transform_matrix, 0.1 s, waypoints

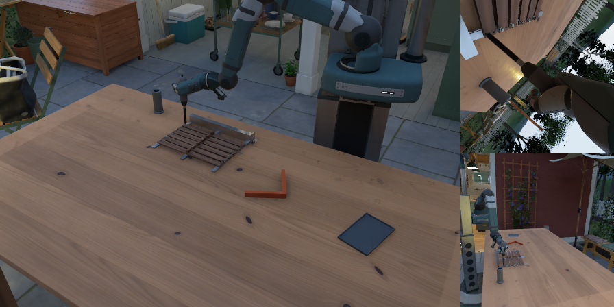R 54 -679 165, -57 -81 -16, 82 -56 -12, 0, tips 35 63 103, 20 37 69, 6 35 70. Base. Camera 1469 41 880, -79 -28 -55, -32 95 -1
matrix: -0.011 0.822 -0.569 0.054 0.198 -0.556 -0.807 -0.679 -0.980 -0.122 -0.157 0.165; gripper: 0.000; thumb: 0.035 0.063 0.103; index: 0.020 0.037 0.069; middle: 0.006 0.035 0.070
base: 0.000 0.000 0.000

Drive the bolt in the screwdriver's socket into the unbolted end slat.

matrix: -0.010 0.828 -0.560 0.055 0.202 -0.547 -0.813 -0.679 -0.979 -0.121 -0.162 0.166; thumb: 0.034 0.064 0.102; index: 0.020 0.046 0.058; middle: 0.006 0.043 0.055
base: 0.000 0.000 -0.001
